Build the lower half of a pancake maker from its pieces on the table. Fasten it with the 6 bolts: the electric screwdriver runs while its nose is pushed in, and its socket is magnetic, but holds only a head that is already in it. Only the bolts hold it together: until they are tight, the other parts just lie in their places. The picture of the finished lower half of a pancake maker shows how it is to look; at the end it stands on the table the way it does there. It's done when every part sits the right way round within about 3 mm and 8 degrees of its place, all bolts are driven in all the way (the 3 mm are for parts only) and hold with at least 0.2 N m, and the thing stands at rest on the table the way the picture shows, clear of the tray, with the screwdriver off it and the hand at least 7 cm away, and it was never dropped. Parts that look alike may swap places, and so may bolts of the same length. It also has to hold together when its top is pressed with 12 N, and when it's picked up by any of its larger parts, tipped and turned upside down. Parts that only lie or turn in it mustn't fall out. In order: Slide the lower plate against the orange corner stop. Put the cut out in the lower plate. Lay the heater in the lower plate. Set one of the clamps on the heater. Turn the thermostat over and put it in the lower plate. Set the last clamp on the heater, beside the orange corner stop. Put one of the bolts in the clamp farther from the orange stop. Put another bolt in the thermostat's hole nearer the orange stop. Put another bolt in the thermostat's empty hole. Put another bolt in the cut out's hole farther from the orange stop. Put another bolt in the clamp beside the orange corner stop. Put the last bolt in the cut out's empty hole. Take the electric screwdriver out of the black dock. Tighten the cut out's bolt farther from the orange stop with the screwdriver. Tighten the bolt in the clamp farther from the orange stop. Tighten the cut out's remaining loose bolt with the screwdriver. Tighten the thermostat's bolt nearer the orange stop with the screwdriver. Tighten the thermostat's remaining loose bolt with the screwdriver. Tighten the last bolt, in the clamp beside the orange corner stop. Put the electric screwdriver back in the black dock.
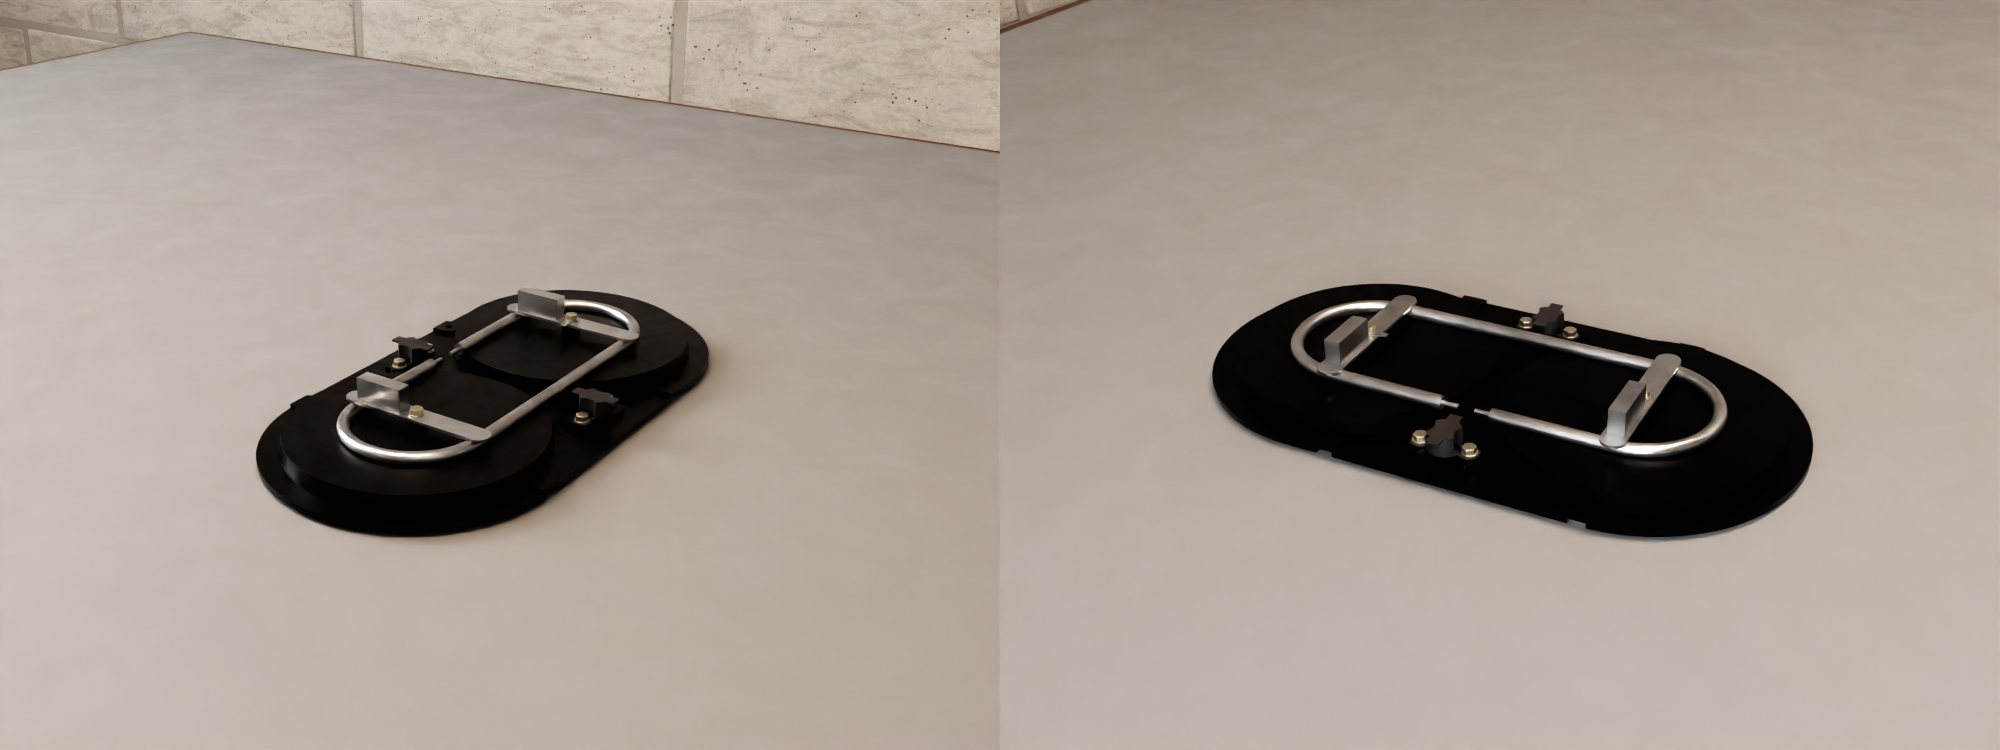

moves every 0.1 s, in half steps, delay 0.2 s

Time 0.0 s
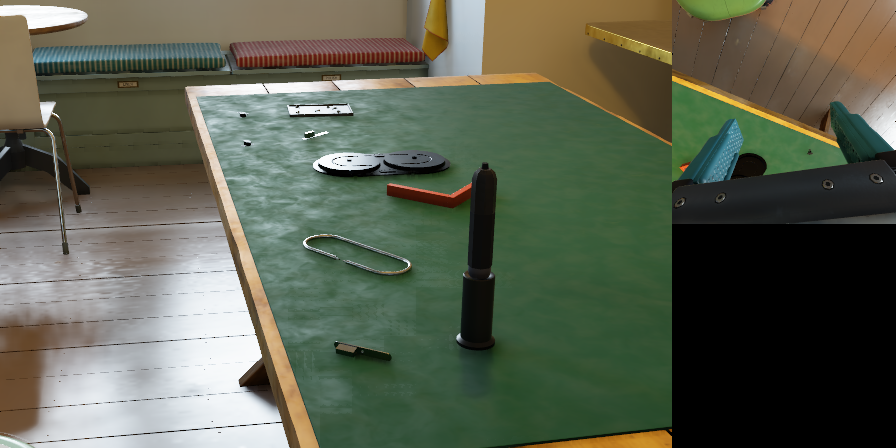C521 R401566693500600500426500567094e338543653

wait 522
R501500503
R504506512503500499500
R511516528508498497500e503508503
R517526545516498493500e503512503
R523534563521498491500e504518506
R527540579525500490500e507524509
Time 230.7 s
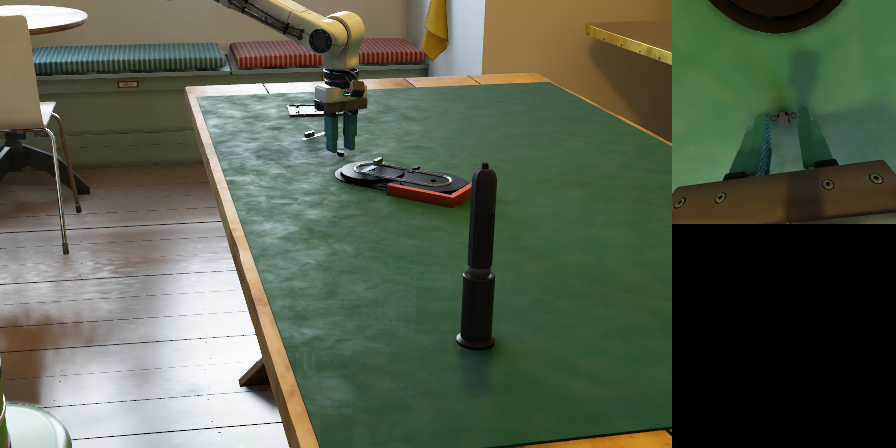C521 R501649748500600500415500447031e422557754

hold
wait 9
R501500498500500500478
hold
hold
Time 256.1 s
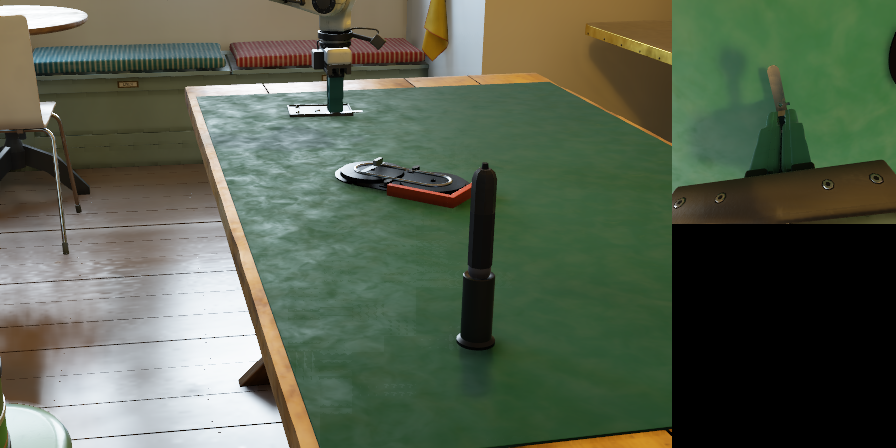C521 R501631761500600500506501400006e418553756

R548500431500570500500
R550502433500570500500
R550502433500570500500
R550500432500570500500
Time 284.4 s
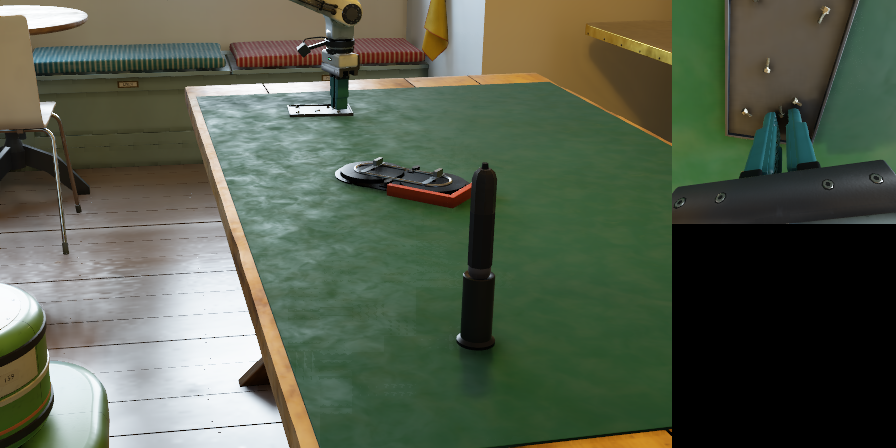C521 R500650845500600500454500589011e435558800

R500498500500500500497
hold
R500500500500500500497
hold
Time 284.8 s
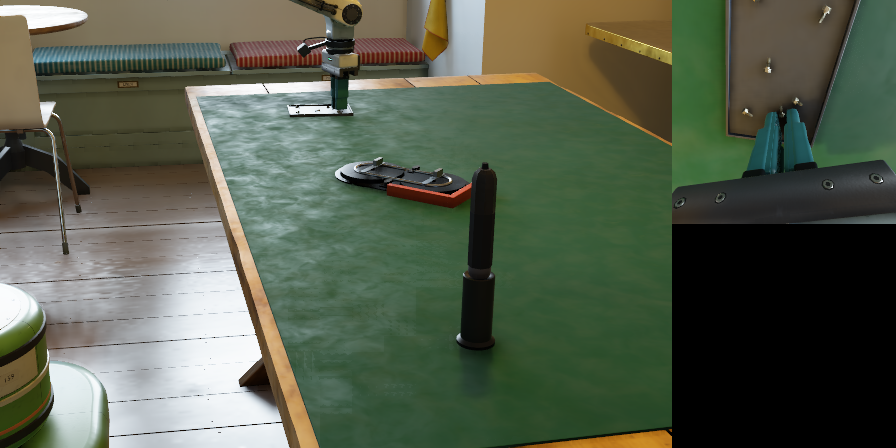C521 R500650845500600500454500589008e435558800

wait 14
R498496499
R498490499
R499478497500498500500
R501470492500496500500
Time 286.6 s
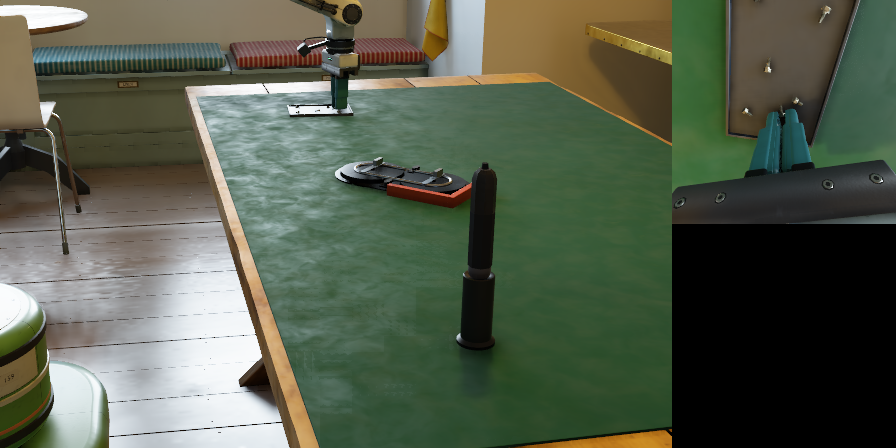C521 R500650845500600500455500589006e435558800

R502460477500488500500e467480517
R503454458500476500500
R505450438500464500500
R506448423500456500500
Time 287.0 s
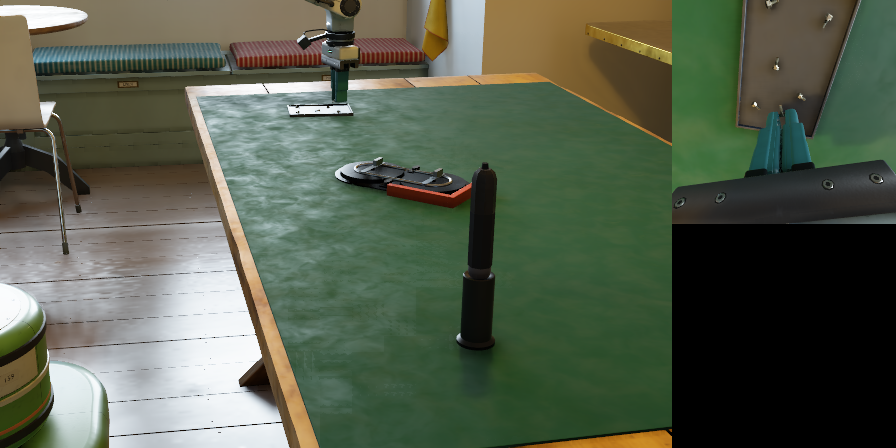C521 R500645843500600500451500587006e431554802

R508458409498450499500
R510466403498446499500
R509476399500442500500
R508484398500440500500e494500500
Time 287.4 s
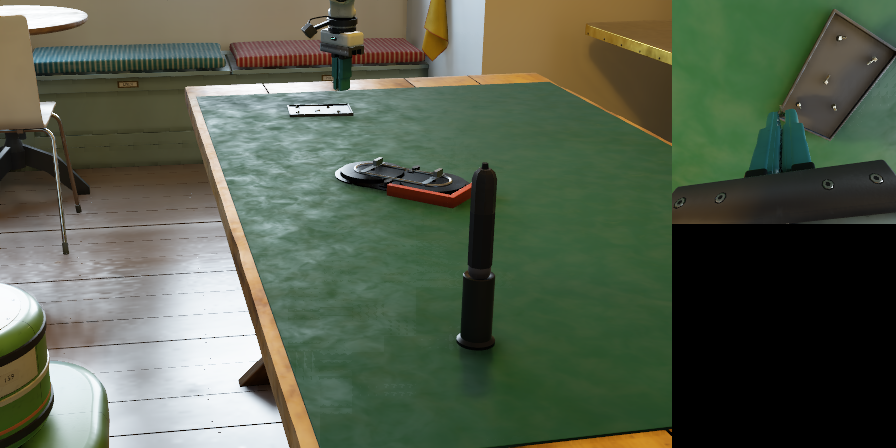C521 R502635827500600500428500569006e423547806

R507494393498440499500
R510500392498440499500
R509502390499440502500
R509500388499440502500
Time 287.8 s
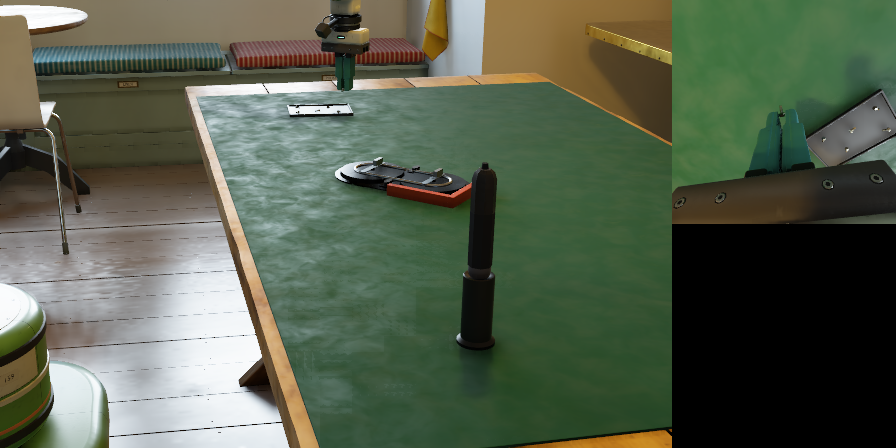C521 R504631806500600501406500533006e422546806

R509504390498440499500e521534489
R507512393498440499500
R508526398500442500500
R510538403500446500500
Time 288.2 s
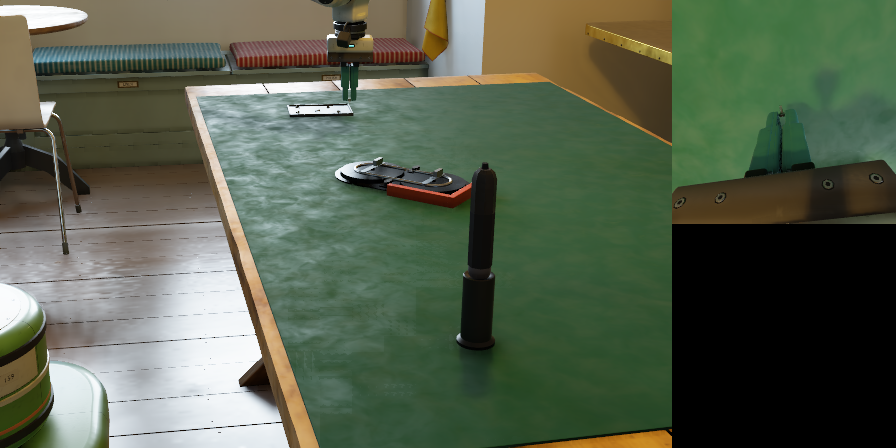C521 R506632781500600500401500486006e427554804

R510546409500448500500e533564470
R507548415500452500500
R507548428500460500500
R504546446500468500500
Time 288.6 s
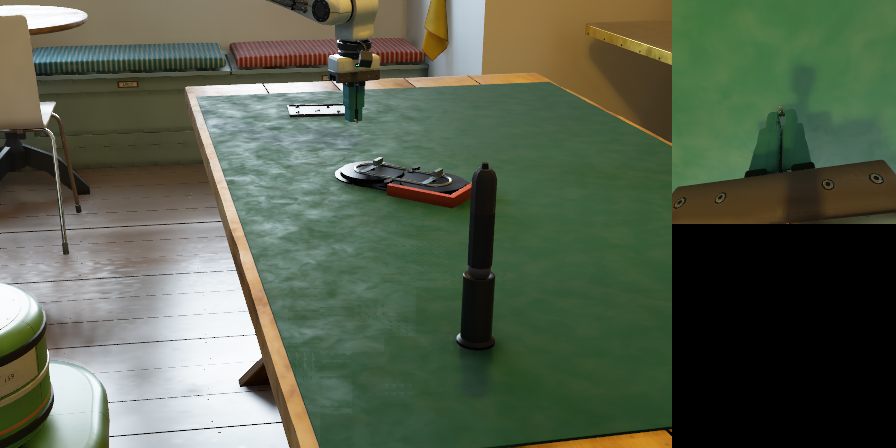C521 R508639763500600500412500453006e433562800

R502538467500480500500
R501528481499490497500
R500518494
R498512499500498500500
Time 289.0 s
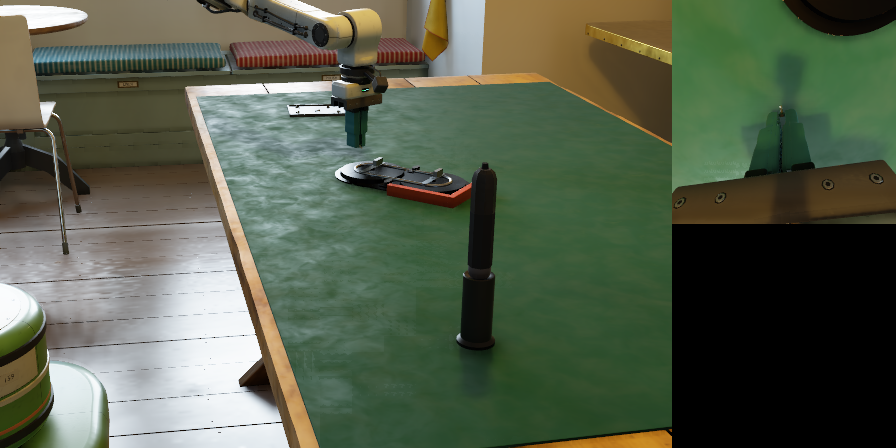C521 R509648751499600500425500434006e437572794

hold
R499500502
hold
hold
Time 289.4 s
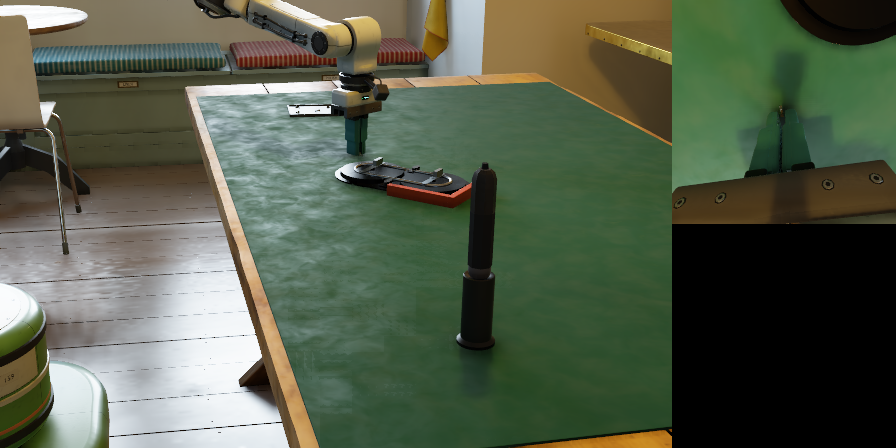C521 R509651750500600500426500433006e437574793

R500500500
R500500500500500500508
hold
hold
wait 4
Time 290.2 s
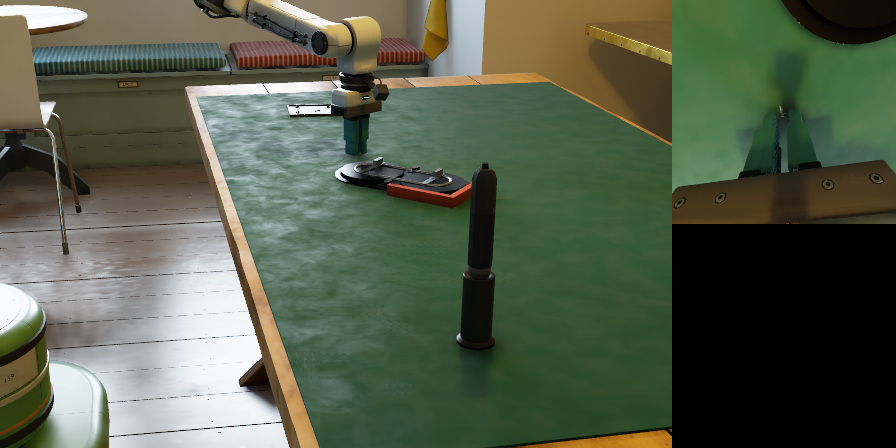C521 R509651751500600500426500433014e437574793

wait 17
R500498500499500497500
R500492500492500493500
R501490498481500484508
R504490495467500470500
R505492493456500459500e381546503
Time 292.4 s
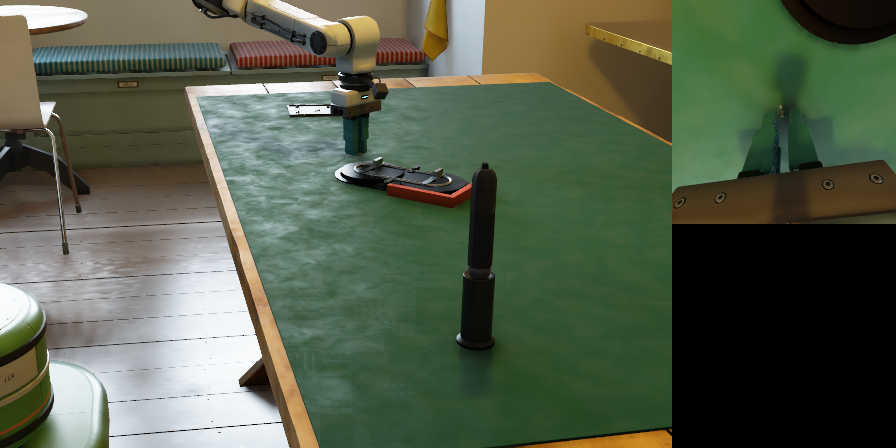C521 R509651751502600498426500433014e435574793

R505494493449500454500
R505494491447500454500
R507494492449500454500
R505494491449498454500
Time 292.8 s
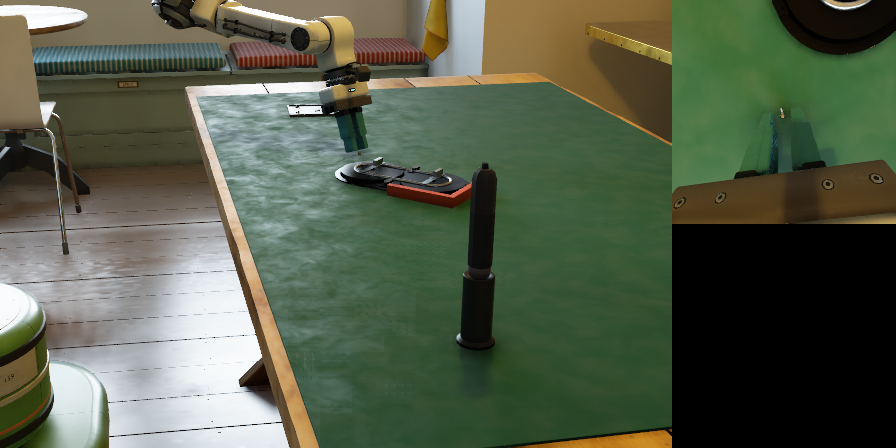C521 R510649749531589466426500433022e408584793

R505494493449498454500e435548458
R504494495454498458500
R505494498464500467500
R503494497475500475500
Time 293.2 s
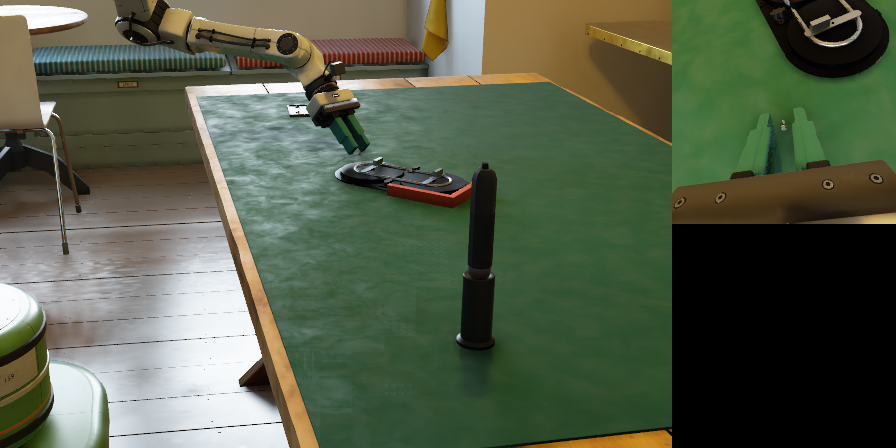C521 R511648748556557440427500432022e395594785

hold
hold
hold
hold
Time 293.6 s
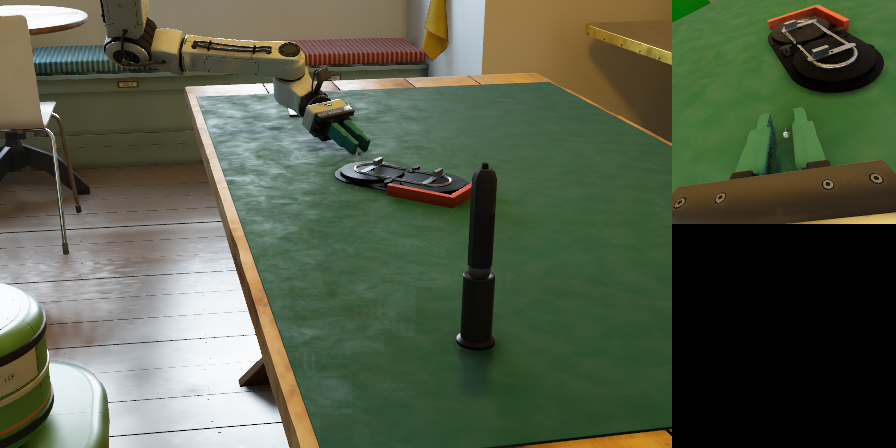C521 R512647747563539433427500432022e393599779

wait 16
R500500500
R500502500
R503506499
R503508499
R502506501
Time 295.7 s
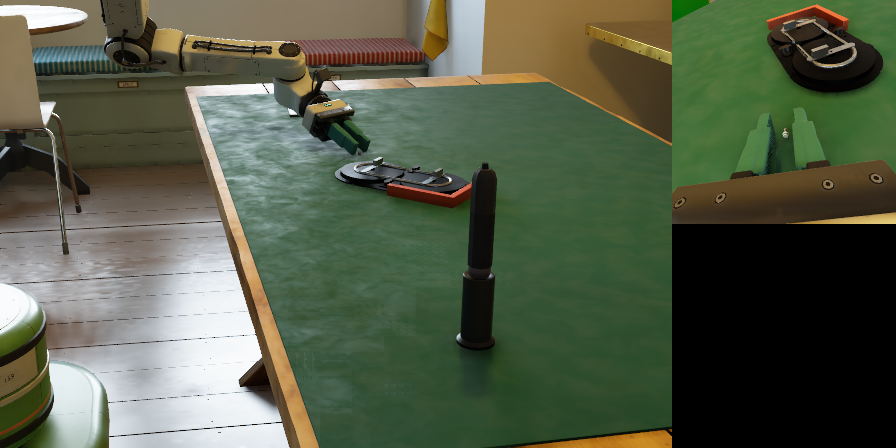C521 R512648747563539433427500432022e393599779

hold
hold
hold
hold
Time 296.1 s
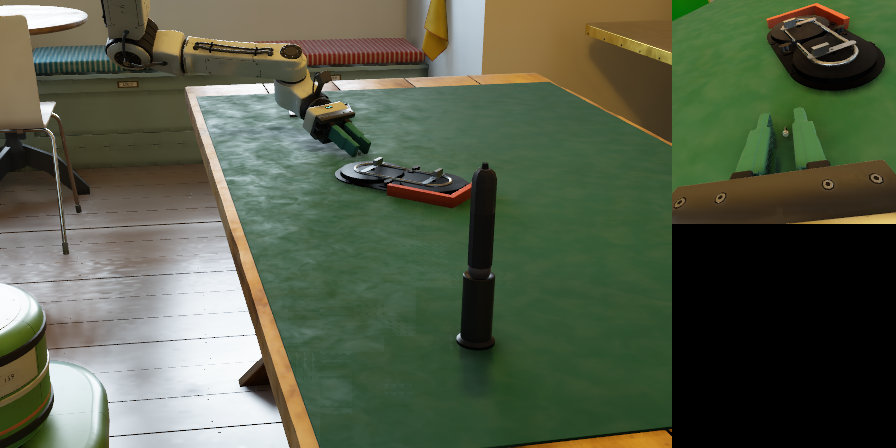C521 R512648747563539433427500432022e394599779

hold
hold
R500500500
hold
R499498502
hold
R500500500
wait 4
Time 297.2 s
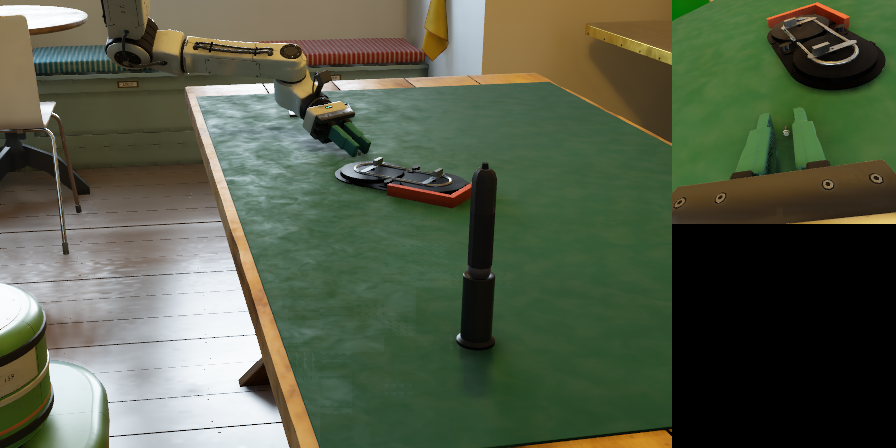C521 R512648747563539433427500432022e394599779

hold
hold
R500500500500500500494
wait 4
R500500500500500500494
hold
R501500498500500500497
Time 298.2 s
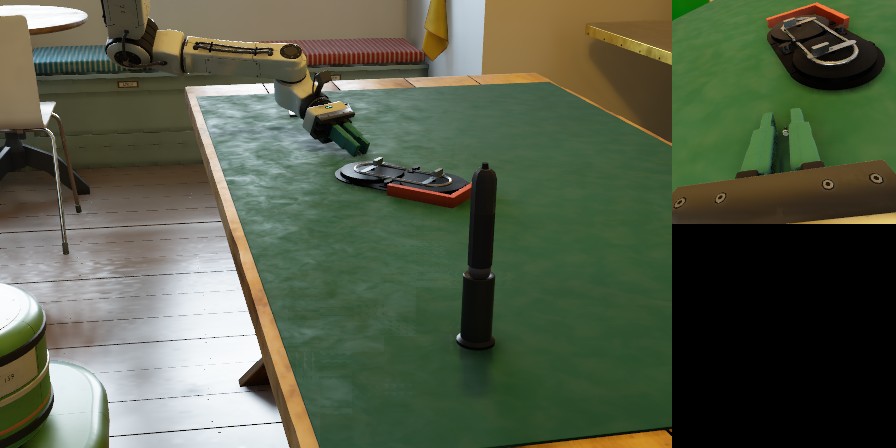C521 R512648747563539433427500432011e394599779

hold
R500500500500500500497
hold
R500500500
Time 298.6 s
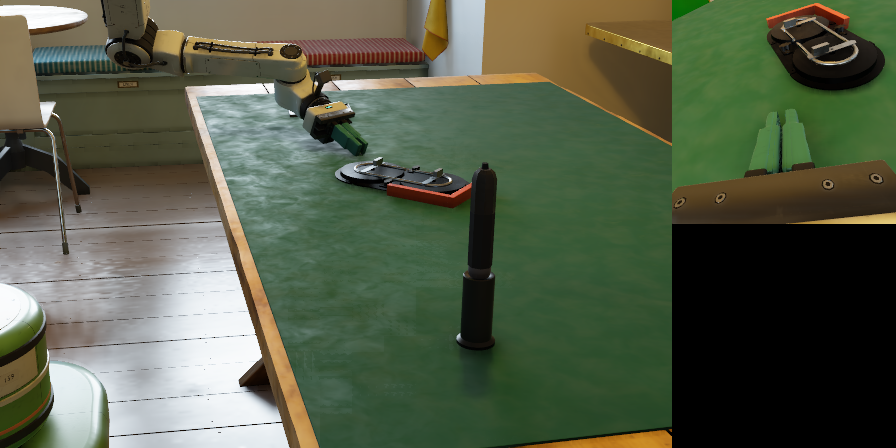C521 R512648747563539433427500432006e394599779

R500500500500500500504
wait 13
R500494500
R500488500
R501478498503500503500
R501472496506502507500
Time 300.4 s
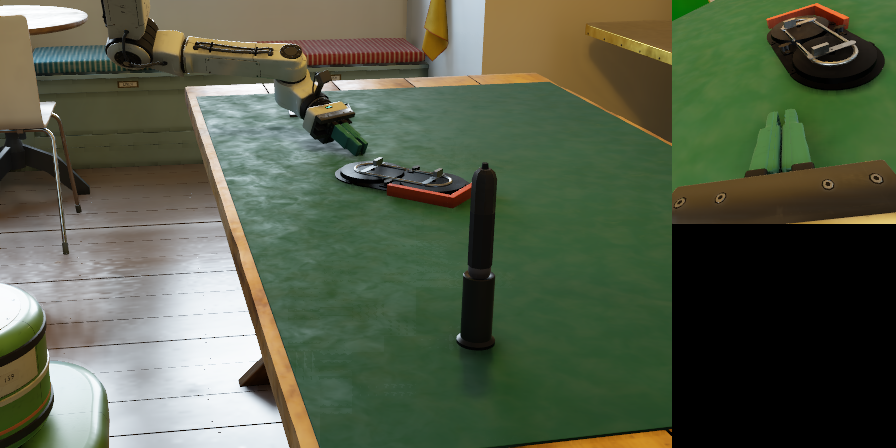C521 R512648747563539433427500432006e394599779

R501470492515504512500
R501472487524506520500e524440554
R500476478535508531500e547428561
R502480477544508536500
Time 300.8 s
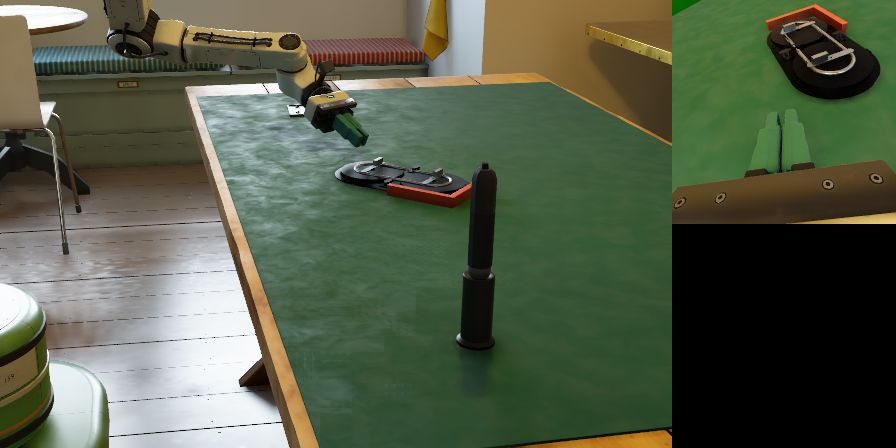C521 R512642746558548435425500433006e396590788

R503484475549510539500
R505484476552512537500
R506486474549518534500e623440516
R505488470543526527500
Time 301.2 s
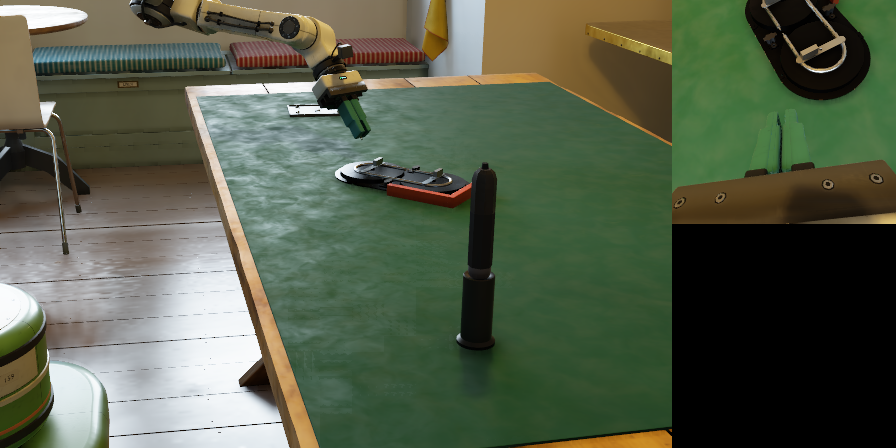C521 R513639742537579452421500439006e414575798

R503492465535538520500
R503496460531550514500
R504498457524558509500
R505500455521562506500
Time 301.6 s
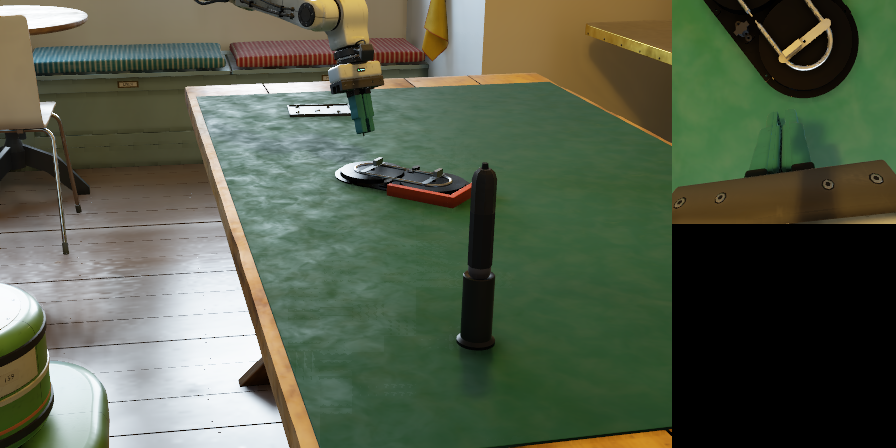C521 R514636735513595473409501458006e438563797

R504500452520562504500
R504502452519564501500
R504502450520564499500
R504506450519560496500
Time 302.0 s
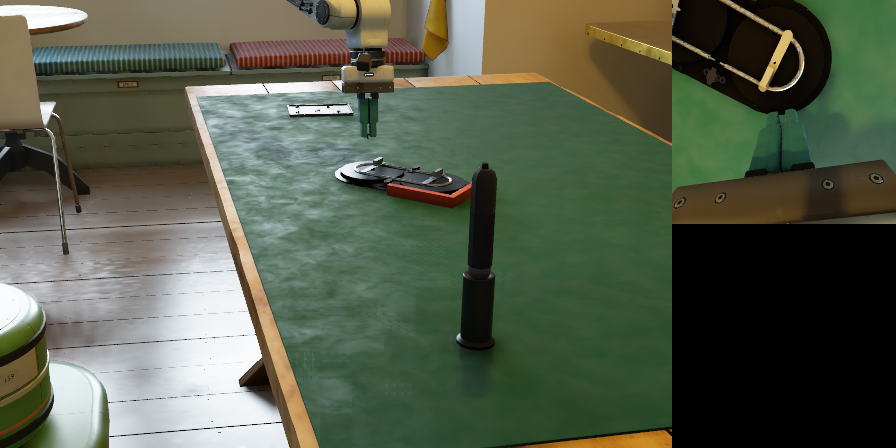C521 R515636727501599484400500496006e453557792

R504508452517554494500
R501508460516546493500e542496463
R503506471511532494500
R502506484506520496500
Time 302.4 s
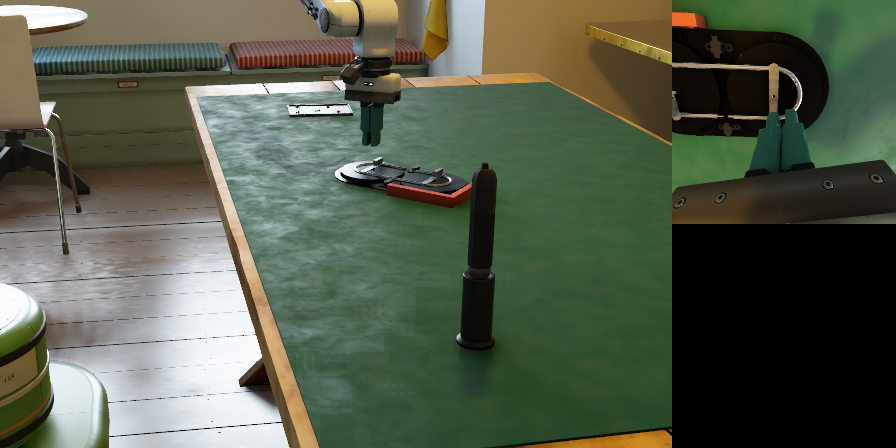C521 R516638716499600499409500542006e469552781

R500504494
hold
R501498498500500500500
hold
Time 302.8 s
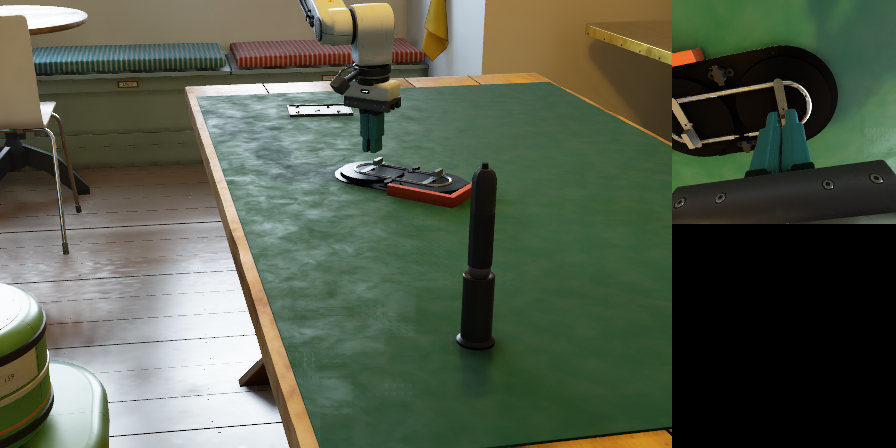C521 R516639713502600503415500553006e471552779

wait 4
R498500499
hold
hold
hold
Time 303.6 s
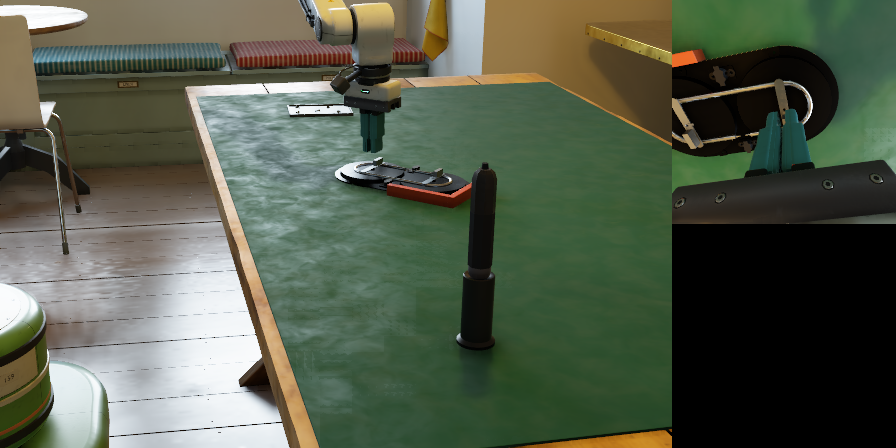C521 R516639712502600503415500553006e471552779

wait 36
R500502500499500497500
R499506497495500492500
R497512497491502486500
R496518494486502480500
R494522493483502476500
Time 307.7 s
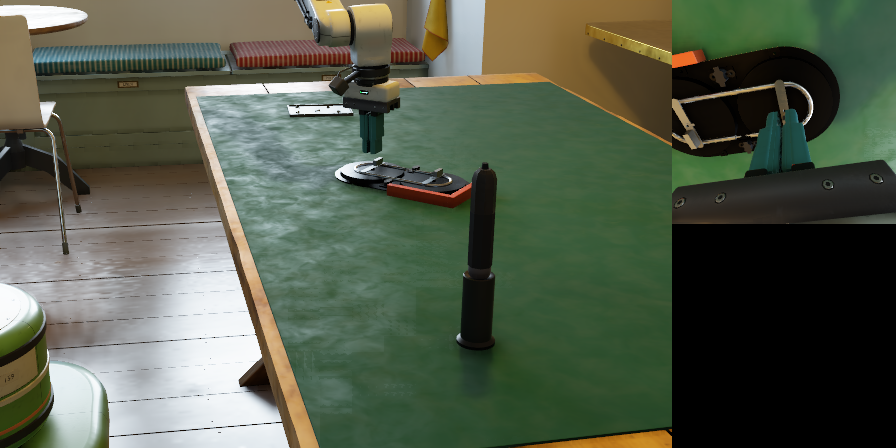C521 R516640712504600502415503553006e470553780

R494520493487500478500
R496514494491500486500
R497510497
R498506499499500497500
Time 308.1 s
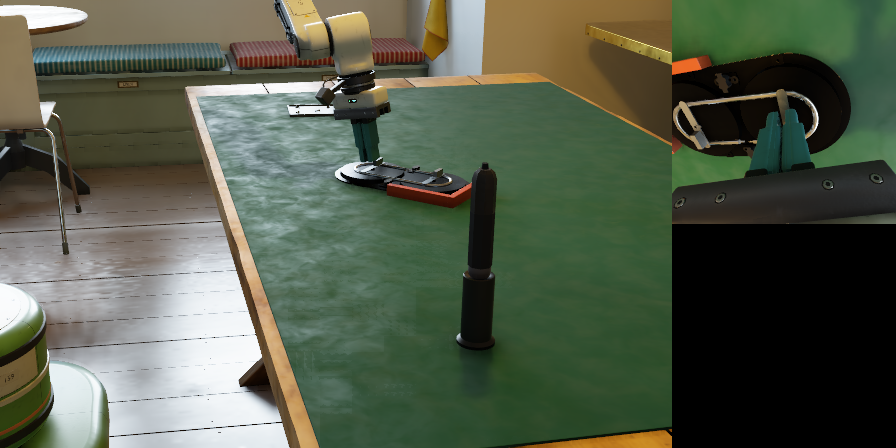C521 R515644711520598492418522553006e460562786

R500504500
R500504500
hold
R500502500
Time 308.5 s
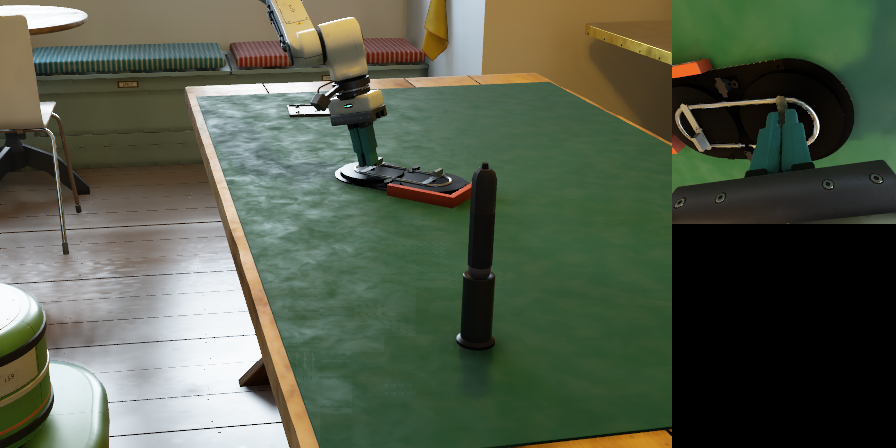C521 R515645710522597490418524553006e459563786

hold
hold
R499500502
R499500504501500503500
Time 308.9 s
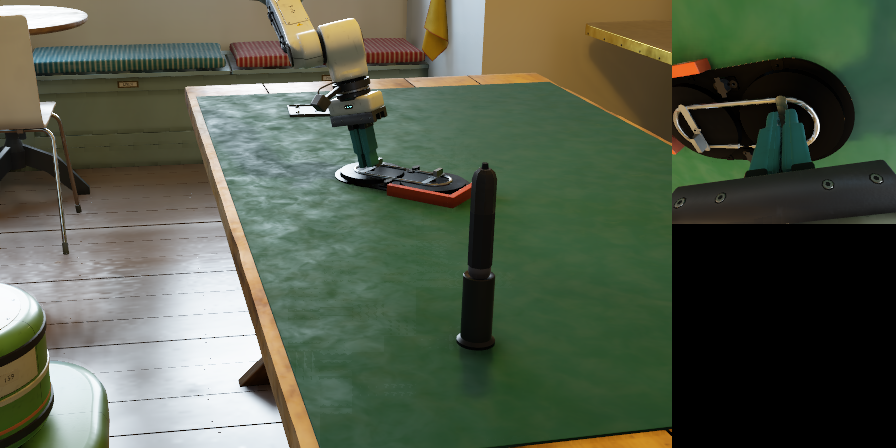C521 R515646710522597491418524553006e459563786

R499502502506500511500
R501502498512500520500
R501502498515500523500
R502500501514498520500
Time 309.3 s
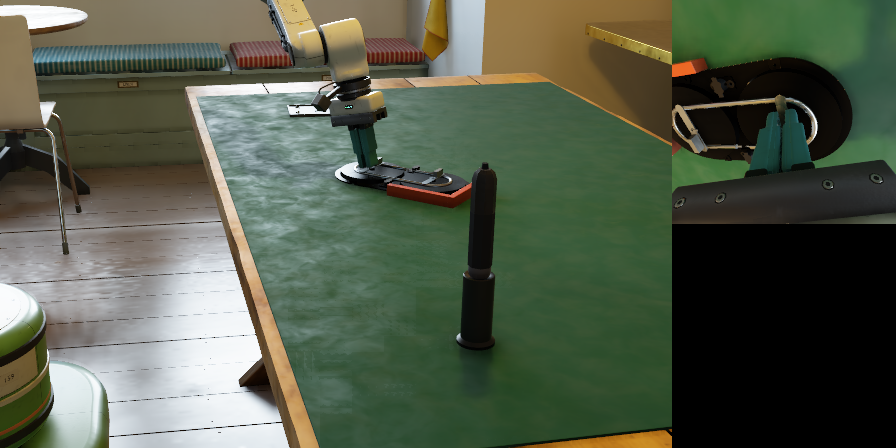C521 R515646711519598492418521553006e461562785

R500500500508500512500
R500498500
R500498500500500500500
hold
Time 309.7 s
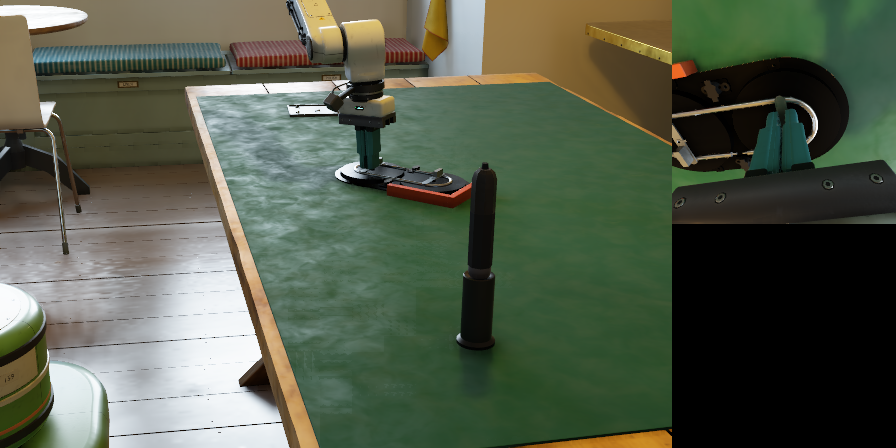C521 R515646711506600501416505554006e469558779

hold
R501500498503500503500
R501500498505500508500
R501500498
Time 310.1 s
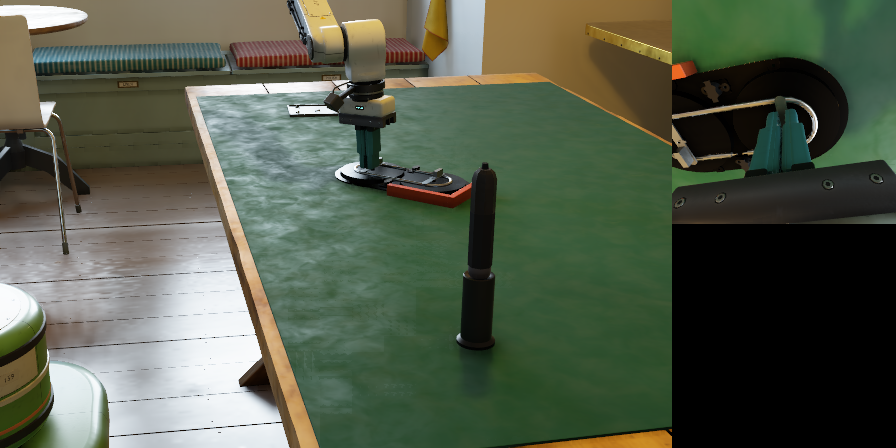C521 R515646711506600501416504554006e469558779

hold
hold
hold
hold
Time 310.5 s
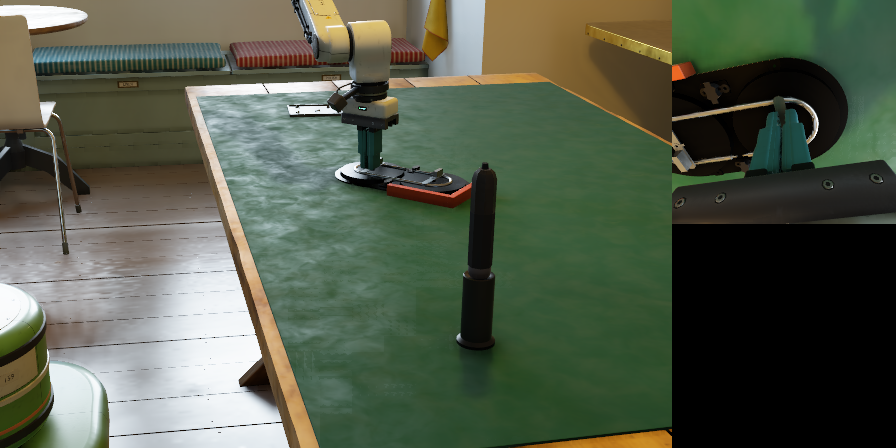C521 R515646710502600503416500554006e472557777

hold
R500500500502500501514
R500500500502500501504
R500500500500500500500
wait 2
R498500499500500500497
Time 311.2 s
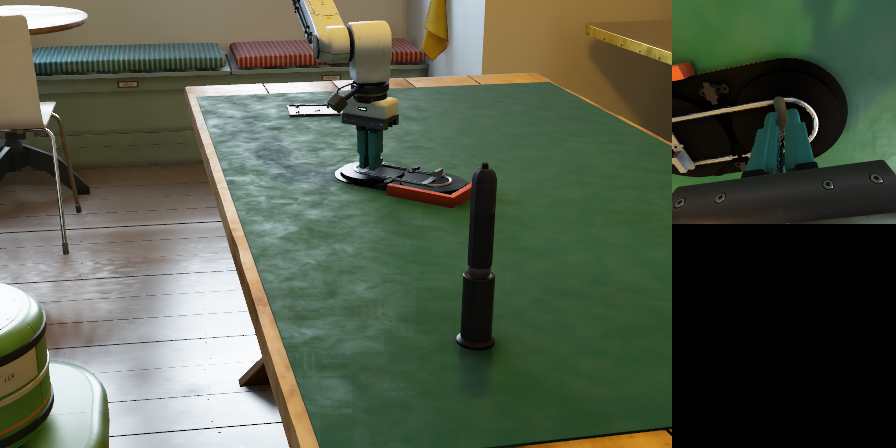C521 R516646711502600503416500554014e472557777

hold
hold
hold
R500500500500500500497
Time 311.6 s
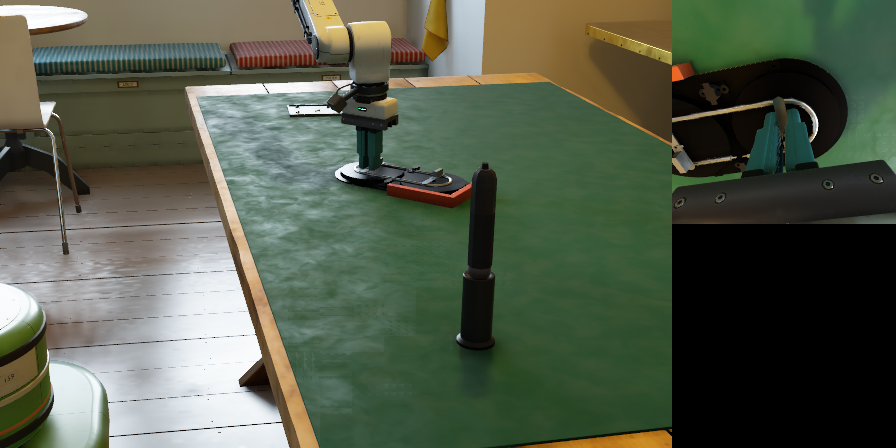C521 R515647710502600503416500554010e472557777

hold
hold
R500498500
R500498500500500500509
R500498500500500500503
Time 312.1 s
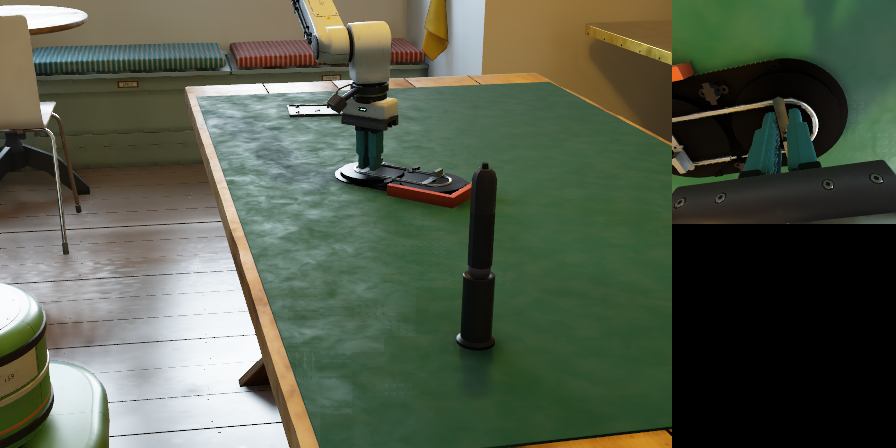C521 R515647711502600503416500554011e472557777

hold
hold
R500500500
hold
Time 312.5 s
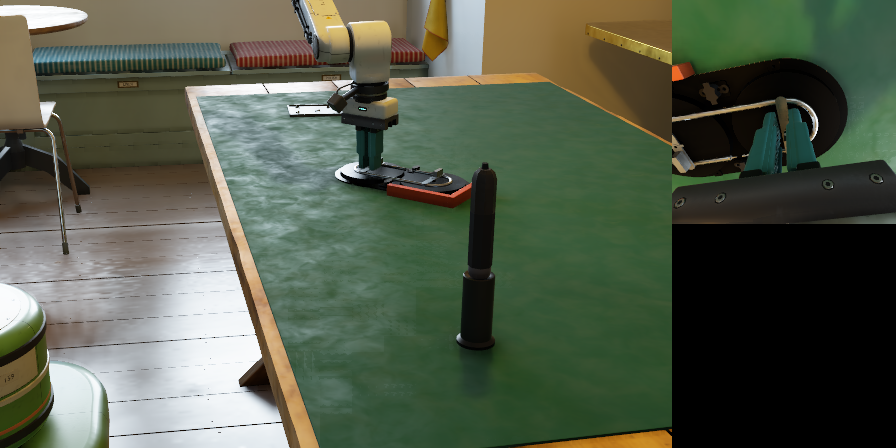C521 R515646711502600503416500554012e472557777

hold
hold
hold
hold
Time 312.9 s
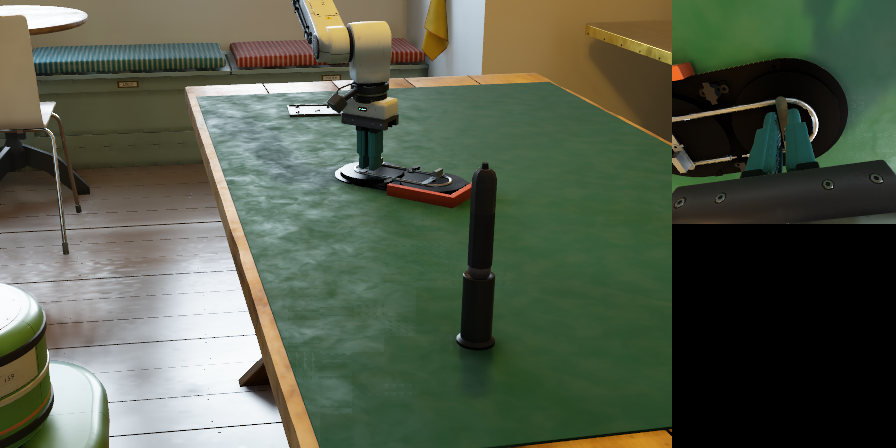C521 R515647711502600503416500554011e472557777

hold
hold
hold
hold
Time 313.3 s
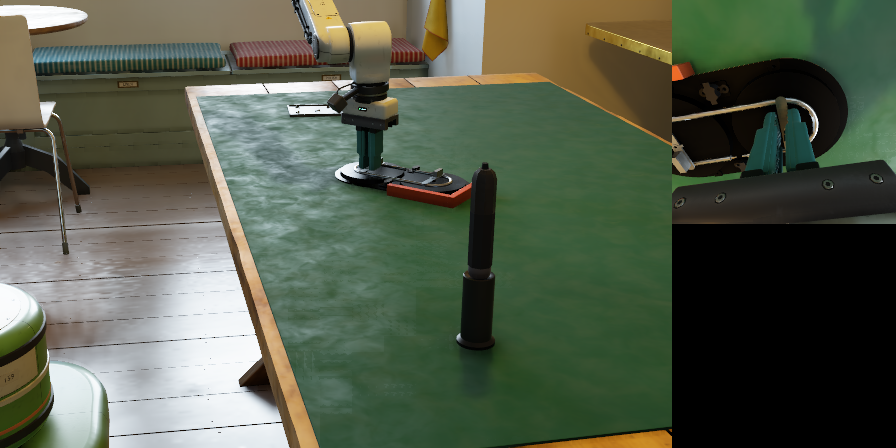C521 R515647711502600503416500554011e472557777

hold
hold
hold
hold
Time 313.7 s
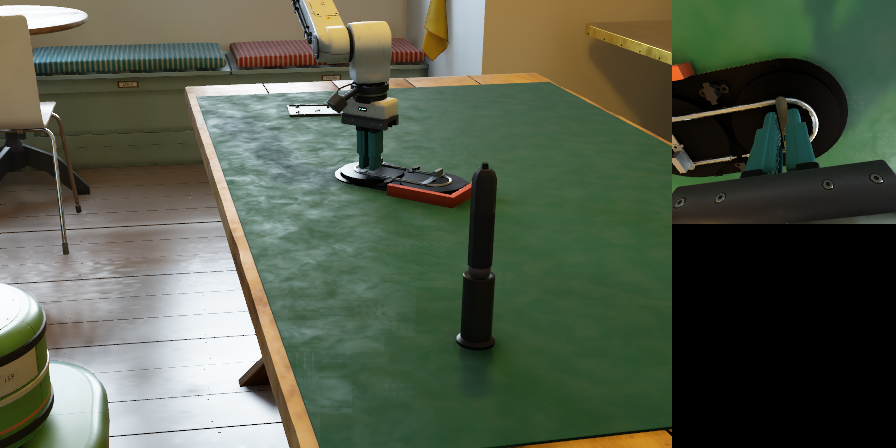C521 R515647711502600503416500554011e472557777

hold
hold
hold
hold
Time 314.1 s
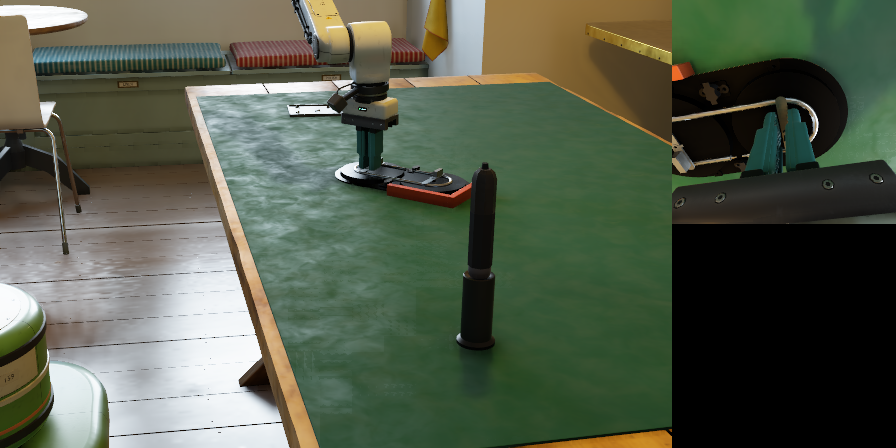C521 R515647711502600503416500554011e472557777

hold
hold
hold
hold
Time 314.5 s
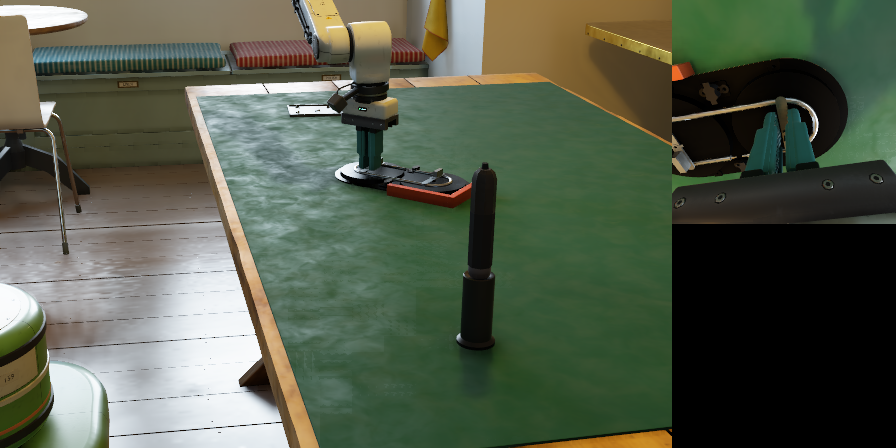C521 R515647711502600503416500554011e472557777

hold
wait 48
R500496500
R500492500
R499482502500498500500
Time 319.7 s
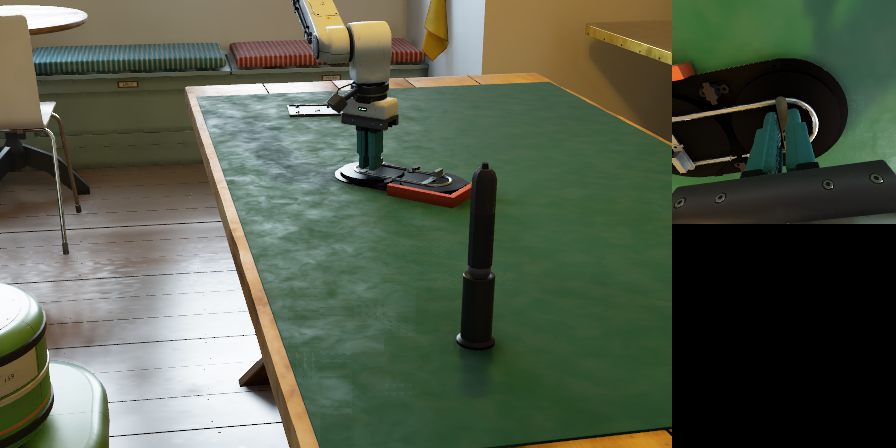C521 R515647711502600503416500554011e472557777

R499472508500494500508
R498464523497482501500
R497460542497468501500
R492460565497454501500
